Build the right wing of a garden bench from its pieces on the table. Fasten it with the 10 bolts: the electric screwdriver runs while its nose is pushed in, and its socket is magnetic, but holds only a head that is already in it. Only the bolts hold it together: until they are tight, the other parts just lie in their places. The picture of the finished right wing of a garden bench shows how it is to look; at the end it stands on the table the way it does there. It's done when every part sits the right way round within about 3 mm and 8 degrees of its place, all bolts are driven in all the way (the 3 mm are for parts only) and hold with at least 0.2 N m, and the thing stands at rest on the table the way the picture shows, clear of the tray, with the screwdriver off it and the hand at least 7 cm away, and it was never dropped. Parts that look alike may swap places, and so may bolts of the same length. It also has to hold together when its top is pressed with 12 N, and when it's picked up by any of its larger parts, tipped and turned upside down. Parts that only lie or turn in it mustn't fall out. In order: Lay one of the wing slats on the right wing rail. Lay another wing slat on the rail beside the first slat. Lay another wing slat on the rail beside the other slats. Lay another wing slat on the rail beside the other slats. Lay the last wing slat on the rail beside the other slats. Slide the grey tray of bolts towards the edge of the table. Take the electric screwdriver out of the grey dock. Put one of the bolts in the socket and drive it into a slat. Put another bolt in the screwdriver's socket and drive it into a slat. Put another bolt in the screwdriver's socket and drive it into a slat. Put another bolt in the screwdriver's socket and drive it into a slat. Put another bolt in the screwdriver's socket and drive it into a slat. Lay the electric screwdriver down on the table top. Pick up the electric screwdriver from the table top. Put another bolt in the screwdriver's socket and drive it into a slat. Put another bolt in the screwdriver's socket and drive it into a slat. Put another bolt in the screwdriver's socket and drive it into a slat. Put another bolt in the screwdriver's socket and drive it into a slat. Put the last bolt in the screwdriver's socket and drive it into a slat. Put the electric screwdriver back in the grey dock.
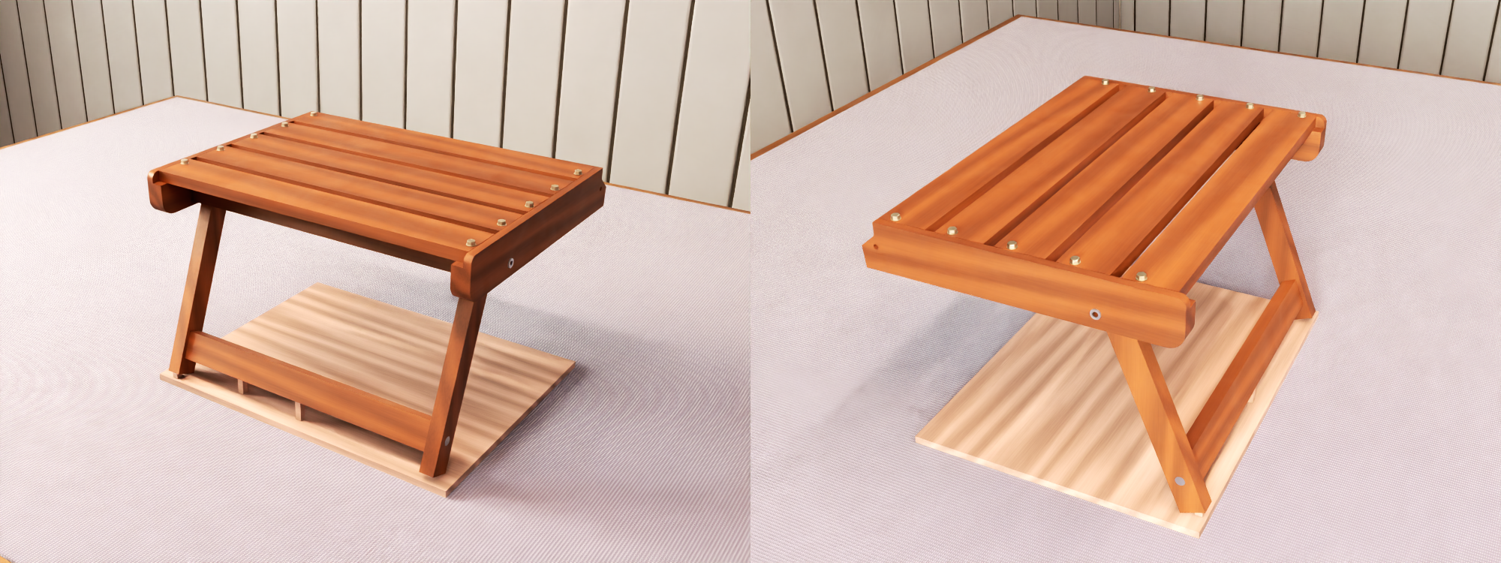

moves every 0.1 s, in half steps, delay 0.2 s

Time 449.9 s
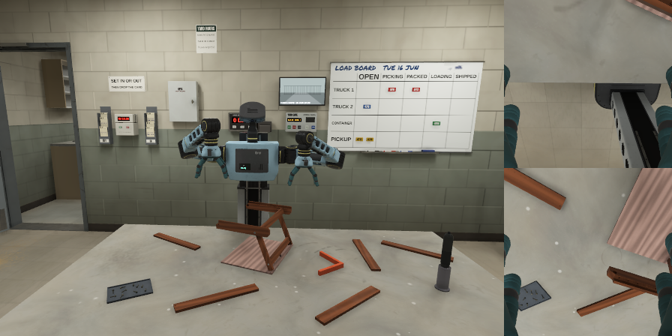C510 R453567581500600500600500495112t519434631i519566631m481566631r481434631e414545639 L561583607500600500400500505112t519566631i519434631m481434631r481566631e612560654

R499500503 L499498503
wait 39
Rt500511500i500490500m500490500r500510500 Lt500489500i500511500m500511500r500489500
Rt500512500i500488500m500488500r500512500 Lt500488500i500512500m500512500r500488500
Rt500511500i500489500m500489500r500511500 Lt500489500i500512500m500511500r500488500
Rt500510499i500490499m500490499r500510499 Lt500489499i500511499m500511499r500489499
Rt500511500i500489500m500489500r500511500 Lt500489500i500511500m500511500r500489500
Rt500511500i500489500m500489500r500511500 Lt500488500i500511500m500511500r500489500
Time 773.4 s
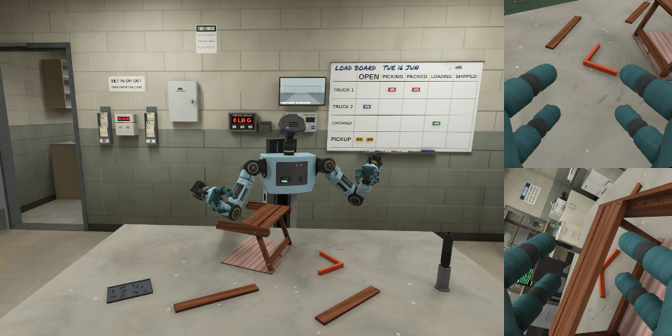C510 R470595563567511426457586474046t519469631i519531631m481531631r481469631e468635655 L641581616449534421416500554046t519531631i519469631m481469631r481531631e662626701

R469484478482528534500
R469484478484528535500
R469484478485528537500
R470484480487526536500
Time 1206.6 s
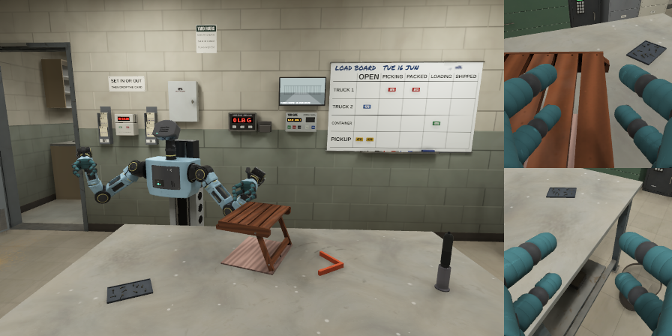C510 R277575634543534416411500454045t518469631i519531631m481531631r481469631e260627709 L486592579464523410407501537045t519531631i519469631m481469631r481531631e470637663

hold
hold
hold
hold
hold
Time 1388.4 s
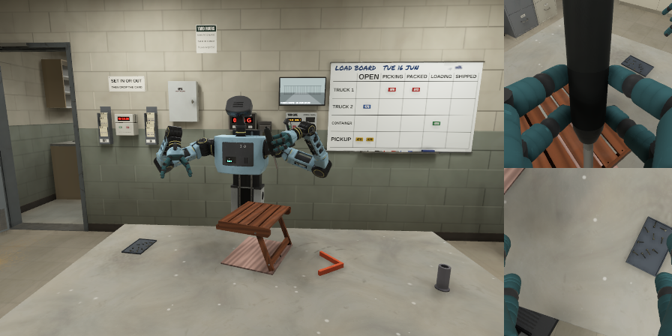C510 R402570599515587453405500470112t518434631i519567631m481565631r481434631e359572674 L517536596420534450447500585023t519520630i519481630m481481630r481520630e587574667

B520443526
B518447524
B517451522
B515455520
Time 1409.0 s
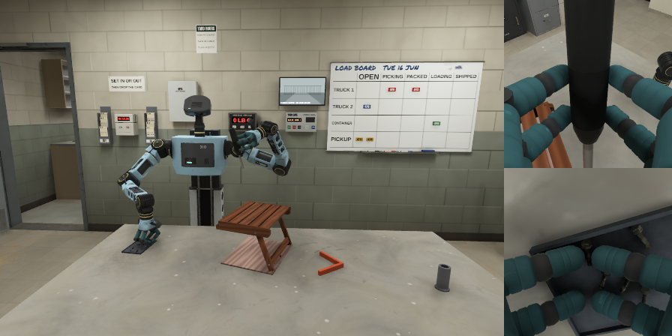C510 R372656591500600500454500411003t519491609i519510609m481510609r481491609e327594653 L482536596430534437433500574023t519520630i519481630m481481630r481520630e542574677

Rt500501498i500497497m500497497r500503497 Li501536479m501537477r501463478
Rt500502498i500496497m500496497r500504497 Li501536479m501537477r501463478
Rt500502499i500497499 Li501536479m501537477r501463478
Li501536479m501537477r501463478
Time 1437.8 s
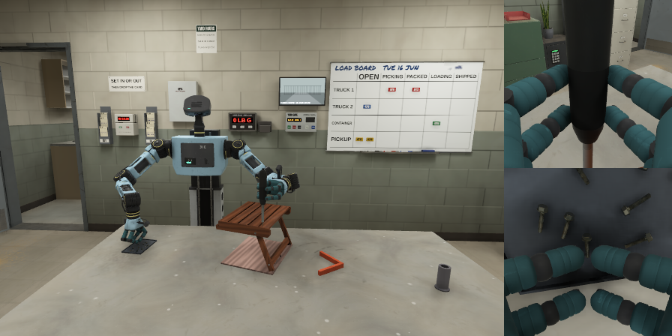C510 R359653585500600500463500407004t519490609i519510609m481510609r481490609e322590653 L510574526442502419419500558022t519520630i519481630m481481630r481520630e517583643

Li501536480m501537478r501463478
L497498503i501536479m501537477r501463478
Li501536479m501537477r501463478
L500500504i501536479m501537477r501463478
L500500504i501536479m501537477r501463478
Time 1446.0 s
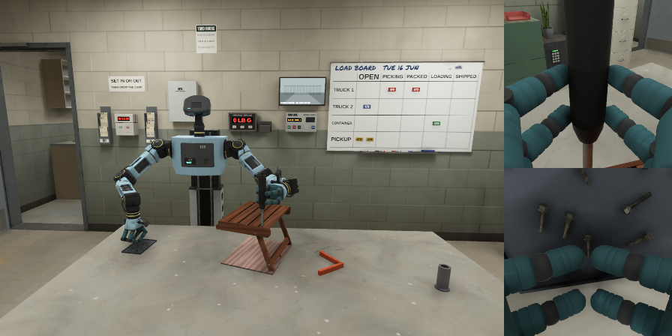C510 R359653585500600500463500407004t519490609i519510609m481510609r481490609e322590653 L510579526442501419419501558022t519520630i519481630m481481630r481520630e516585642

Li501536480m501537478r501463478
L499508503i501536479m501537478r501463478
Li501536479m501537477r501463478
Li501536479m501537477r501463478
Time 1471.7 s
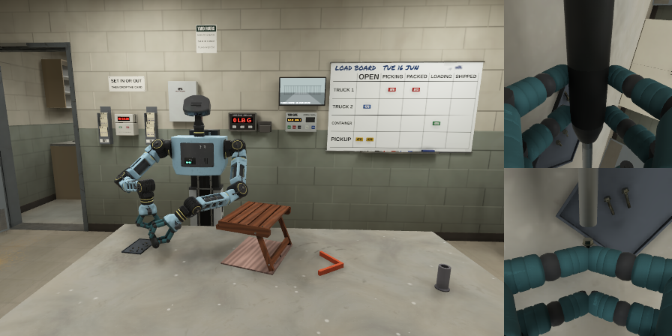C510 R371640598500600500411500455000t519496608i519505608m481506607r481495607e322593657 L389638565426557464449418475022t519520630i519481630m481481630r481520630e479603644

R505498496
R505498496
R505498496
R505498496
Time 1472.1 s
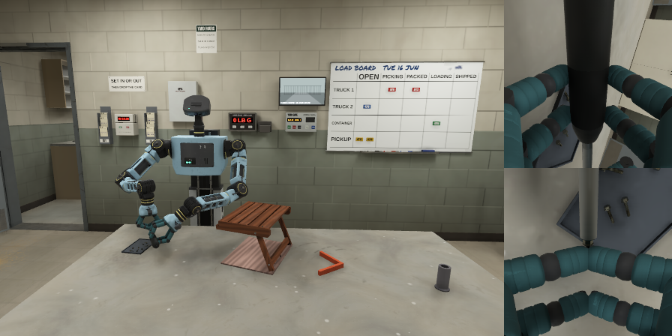C510 R372641597500600500411500455000t519496608i519505608m481506607r481495607e323593656 L389638565426557464449418475022t519520630i519481630m481481630r481520630e479603644

R505498496
R503498497t500503499i500495496m500496498r500503498
R503498497t500501499i500497497m500499499r500501499
R505498496
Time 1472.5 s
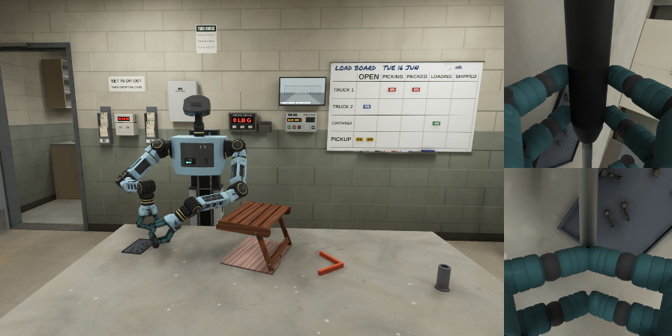C510 R372640596500600500411500455000t519496608i519505608m481506607r481495607e324593655 L389638565426557463449418475022t519520630i519481630m481481630r481519630e479603644

R505498496i500496497m500498499
R505498496t500502499m500497498r500503498
R505498496i500495497m500496498r500504498
R505498496t500503498i500495496m500496497r500504497
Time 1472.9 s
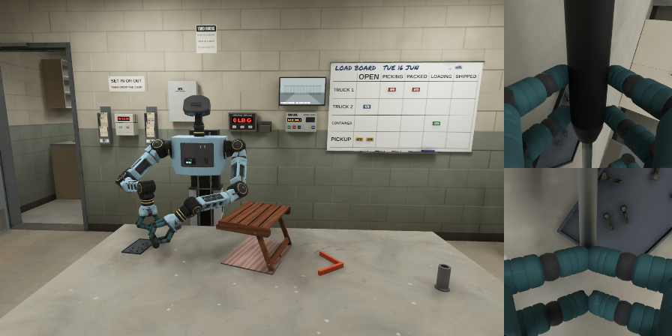C510 R373640595500600500411500455000t519495608i519505608m481507608r481494608e325593654 L389638565426557463449418475022t519520630i519481630m481481630r481519630e479603644

Ri500494495m500495497r500505497
Rt500504497m500495496r500505496
Ri500493494m500494496r500506496
Rt500505497i500492494m500493496
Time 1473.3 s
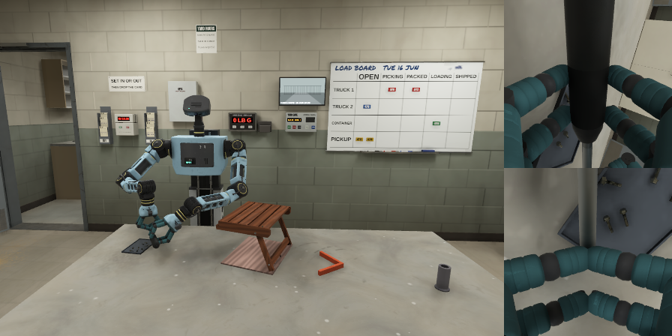C510 R373640594500600500411500455000t519495608i519505608m481506608r481494608e325593654 L389638564427557463449418475022t519520630i519481630m481481630r481519630e479603644

Ri500492493m500493495r500507495
Rt500505496i500491493
hold
hold
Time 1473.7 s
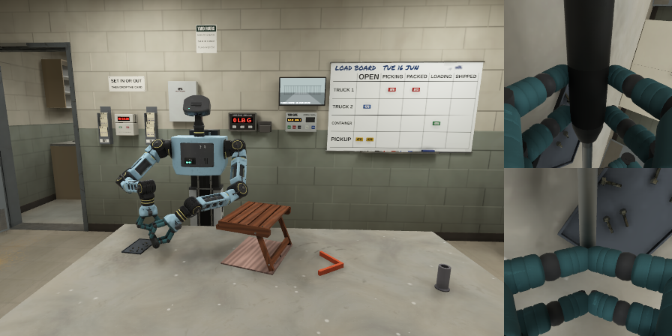C510 R373640594500600500411500455000t519496608i519505608m481505608r481494608e325593654 L389638564427557463449418475022t519520630i519481630m481481630r481519630e479603644

Rt500505497i500492493
Rt500504497i500492494m500494496r500506496
hold
hold
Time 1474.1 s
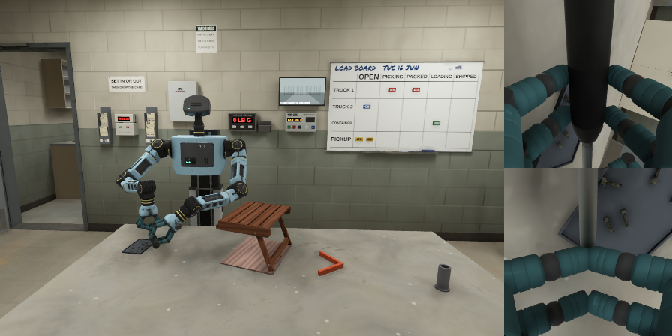C510 R373640594500600500411500455000t519496608i519505608m481506608r481494608e325593654 L389638564427557463449418475022t519520630i519481630m481481630r481519630e479603644

hold
Ri500493494
hold
hold
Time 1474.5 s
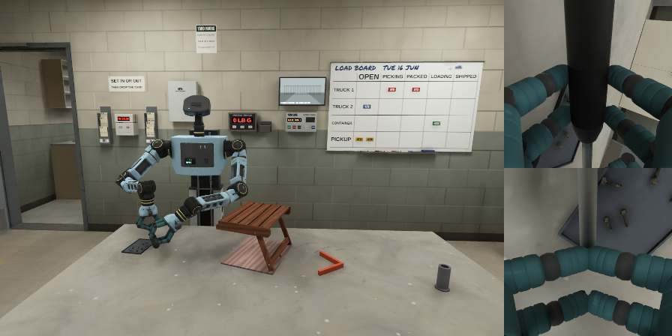C510 R373640594500600500411500455000t519496608i519505608m481506608r481494608e325593654 L389638564427557463449418475022t519520630i519481630m481481630r481519630e479603644

Rm500495496
Rm500494496
Ri500492494
hold
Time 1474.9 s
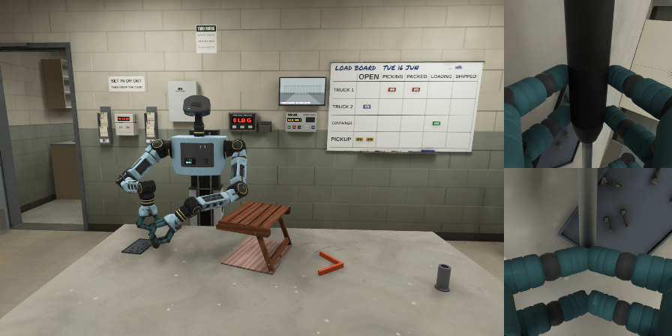C510 R373640594500600500411500455000t519496608i519505608m481506608r481494608e325593654 L389638564427557463449418475022t519520630i519481630m481481630r481519630e479603644

hold
Ri500492493m500494495
hold
hold
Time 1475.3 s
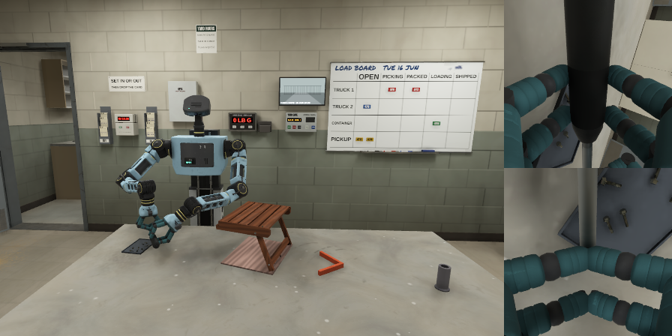C510 R373640594500600500411500455000t519495608i519505608m481506608r481494608e325593654 L389638564427557463449418475022t519520630i519481630m481481630r481519630e479603644

Ri500493494m500495496
hold
Rm500494496
hold
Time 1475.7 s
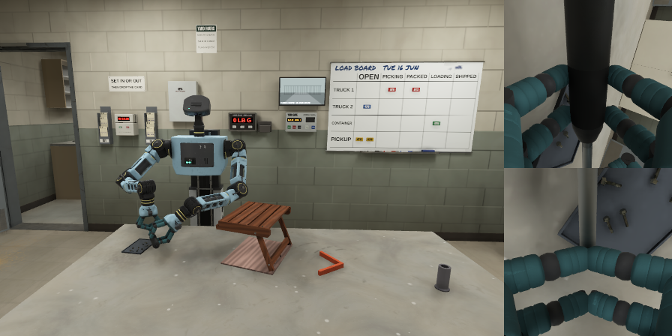C510 R373640594500600500411500455000t519495608i519505608m481506608r481494608e325593654 L389638564427557463449418475022t519520630i519481630m481481630r481519630e479603644

Rm500495497r500505497
Rt500503498i500494495m500496497
Rr500504497
hold
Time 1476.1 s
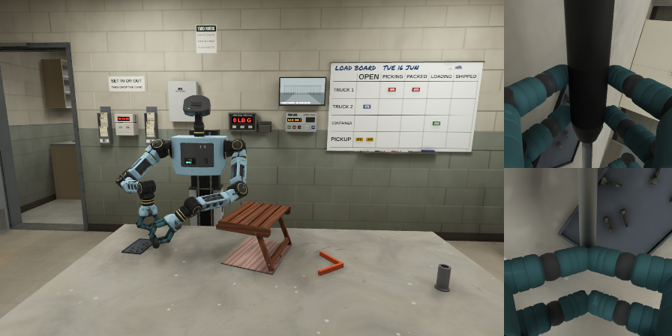C510 R373640594500600500411500455000t519495608i519505608m481506608r481494608e325593654 L389638564427557463449418475022t519520630i519481630m481481630r481519630e479603644

Ri500495496m500496498
Rm500497498r500504498
Rm500496497r500504497
Ri500494495
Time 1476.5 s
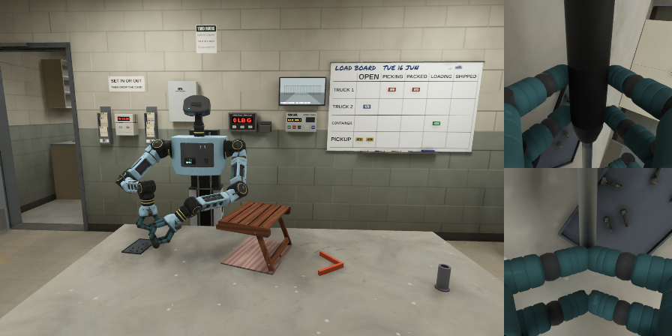C510 R373640594500600500411500455000t519495608i519505608m481506608r481494608e325593654 L389638564427557463449418475022t519520630i519481630m481481630r481519630e479603644

Rm500495496r500505496
Rt500504497
Rt500502498i500497497m500498498r500503498
R501498502t500499500i500501500m500501500r500499500
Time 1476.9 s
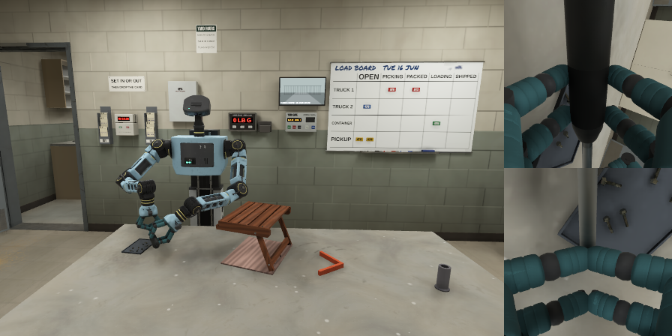C510 R373640594500600500411500455000t519495608i519505608m481506608r481494608e325593654 L389638564427557463449418475022t519520630i519481630m481481630r481519630e479603644

R500498504t500497500i500503500m500503500r500497500
R498498505m500502500 L500498504
R497498508 L501498502
R498498510t500495500i500505500m500504500r500496500 L504496498
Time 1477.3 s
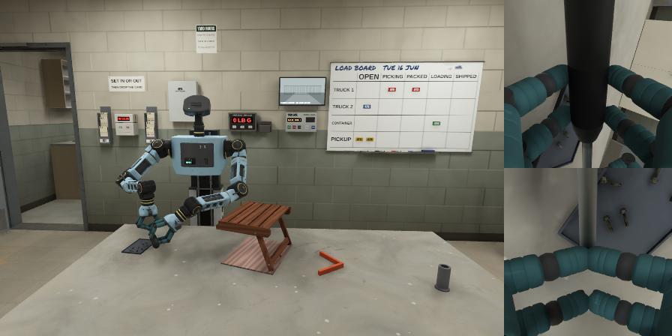C510 R373640595500600500411500455000t519495608i519505608m481507608r481493608e325593654 L389638565427557463449418475022t519520630i519481630m481481630r481519630e479603644

R494498518t500494501i500506501 L509492490
R490498524t500497501i500503501m500501501r500499501 L515486479
R484500524500504500500m500500501r500499501 L526476474497500499500
R479504517500508500500r500500501 L542466476493500499500
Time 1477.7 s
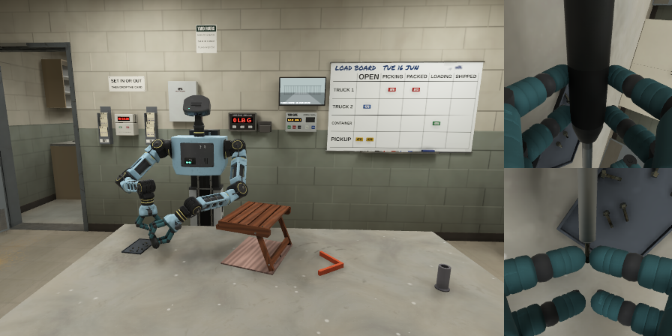C510 R372640596500600500411500455006t519489609i519511609m481511608r481489608e323593656 L390637563426557464449418475022t519520630i519481630m481481630r481519630e478602643

R474508500500514500500t500501499i500498499m500499499r500502499 L561458485486500497500
R469514478500522500500t500501500i500499500m500499500r500501500 L577448498479500496500e573502509
R467520451500530500500 L592442512474502494500
R466522430500536500500 L601440523469504493500
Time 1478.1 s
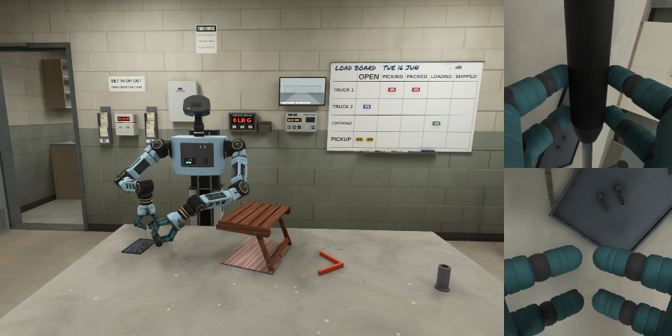C510 R368641598500600500408500460005t519489609i519510609m481510609r481490609e321593658 L397632560427556461448417479022t519520630i519481630m481481630r481519630e485602643

R467526421500536500500 L603440529469504493500
R472532427498534501500 L604440530467504494500
R479534444498526501500 L604440530466504492500
R485536463498518501500 L604438530466504492500
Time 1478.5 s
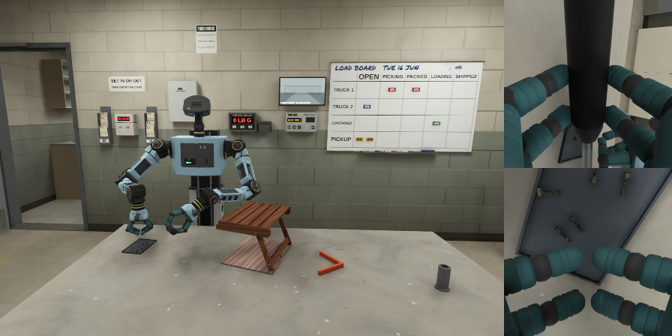C510 R362646586501600501402501479004t519490609i519510609m481510609r481490609e326593653 L414622563429552452444417494022t519520630i519481630m481481630r481519630e503602650

R491530478496510502500 L602438531468502492500e594466549
R494524492 L604438530468502490500
R499514498 L604438530468502490500
L604436530468500490500
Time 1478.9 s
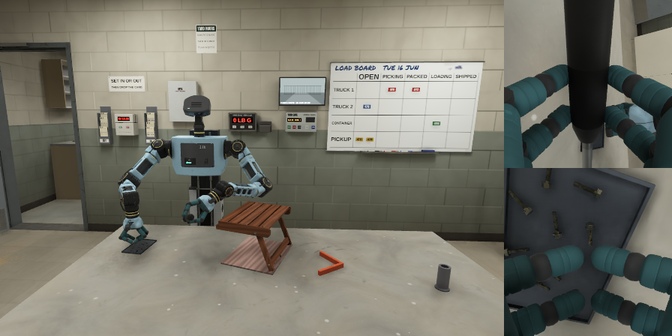C510 R359652579501600501401501489004t519490609i519510609m481510609r481490609e330594650 L432611567431545444440421511022t519520630i519481630m481481630r481519630e519597659

L604436530469500487500
L603438529469500487500
R498500501 L604438530469500487500
L602438531469500487500e577350559
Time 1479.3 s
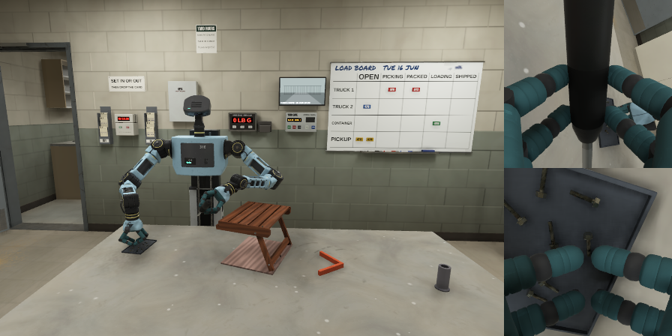C510 R360653579500600500401500490004t519490609i519510609m481510609r481490609e330594651 L450601572434538436435429525022t519519630i519481630m481481630r481519630e534586670

L585446527474500489500
L558460519481500491500
L527474513487502495500
L517480510490502496500
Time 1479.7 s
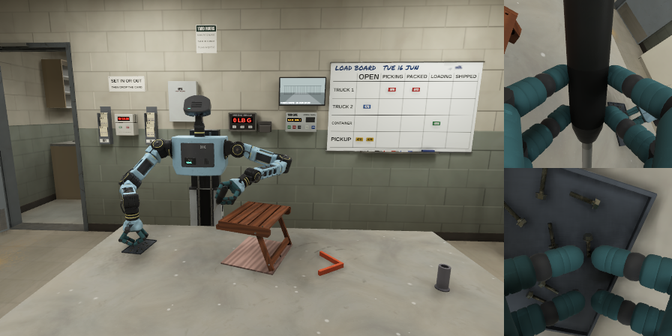C510 R360653579500600500401500490004t519490609i519510609m481510609r481490609e330594651 L467591577436532430430438536022t519519630i519481630m481481630r481519630e545560678

Re500494496 L525482507491498495500e502452510
L532482508491496495500e503468518
L536482509492498497500
L536478509490498498500
